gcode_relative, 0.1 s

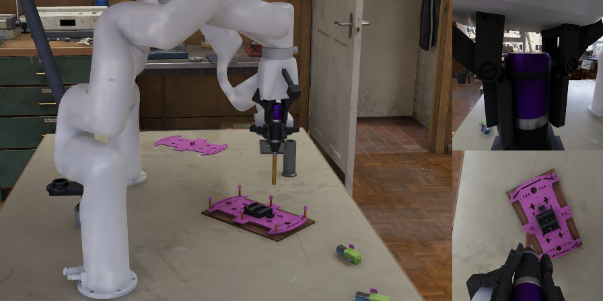R 471 29 271, 0 2 -100, -95 -30 0, 31. L 471 33 217, -10 -99 -2, -99 10 1, 31. Camera 208 -1636 709, 8 95 -30, 100 -8 0

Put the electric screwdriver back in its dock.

T1 G91 G1 X0.0 Y0.0 Z0.0 A0.0 B0.0 C0.0 S18.9
T2 G91 G1 X0.0 Y0.0 Z0.0 A0.0 B0.0 C0.0 S19.3
